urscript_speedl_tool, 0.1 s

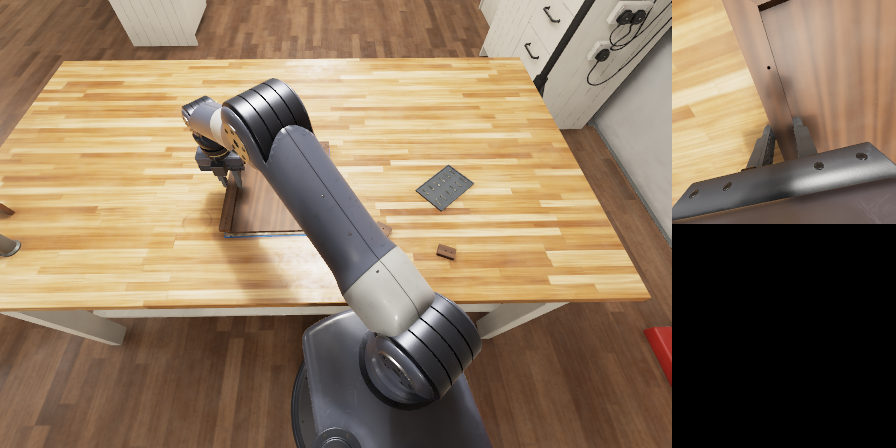R -287 682 544, -1 100 0, 100 1 3, 28. Base. Camera 1480, 0 86 51, 100 0 0

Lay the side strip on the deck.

speedl(in_tool([0.000, 0.000, 0.000, 0.00, 0.00, 0.00]), a=5)
rq_move(213)
set_base([0.000, 0.000, 0.00])
